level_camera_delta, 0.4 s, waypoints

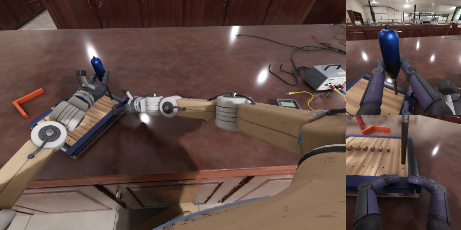R -251 510 493, -80 41 45, 49 0 87, 14, tips 0 -16 130, 0 15 130. L -255 361 505, 17 10 98, 99 -4 -16, 23, tips 0 -6 151, 0 -45 156. Base. Head -28 50. Camera 544, 0 77 64, 100 0 0

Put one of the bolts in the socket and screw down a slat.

R500500500500500500501t500500500i500500500 L500507500500500500485t504446452i496572482
